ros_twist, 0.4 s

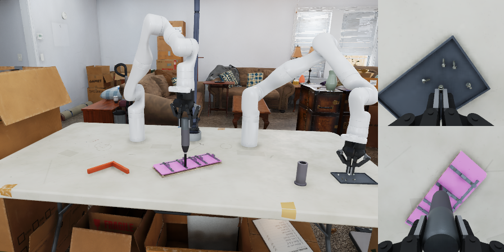R 446 20 228, -1 -1 -100, -26 -97 1, 37. L 429 723 45, 0 0 -100, -54 -84 0, 2. Camera 1583 190 542, -95 -13 -28, -13 99 0

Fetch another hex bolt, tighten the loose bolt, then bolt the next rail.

right_twist: {linear: {x: 0.000, y: 0.000, z: 0.000}, angular: {x: 0.00, y: 0.00, z: 0.00}}
right_gripper: {position: 0.000}
left_twist: {linear: {x: 0.053, y: -0.098, z: 0.137}, angular: {x: -0.11, y: -0.01, z: 0.73}}
left_gripper: {position: 0.000}
